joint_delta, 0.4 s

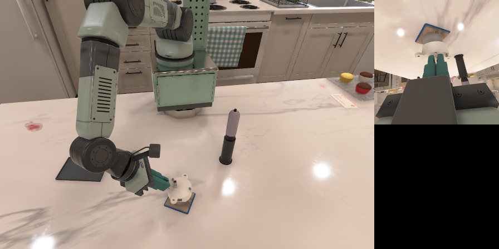R joints 30 64 8 79 27 63 39, 490 -138 94, -10 62 -78, -99 -14 2, 6. Camera 847 -150 596, -76 16 -63, 19 98 2

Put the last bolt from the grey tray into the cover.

R499512500495501492497494
